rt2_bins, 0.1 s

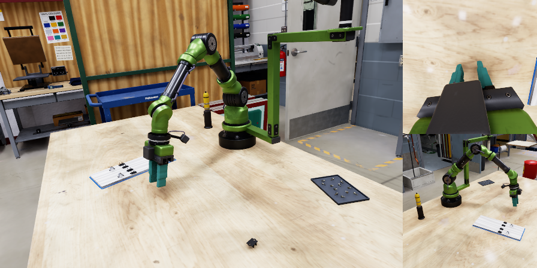R 447 242 57, 19 5 -98, 27 -96 0, 34. Camera 621 1013 473, -38 -86 -33, -90 43 -8

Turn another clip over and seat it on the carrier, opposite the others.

0 123 145 128 129 124 129 162
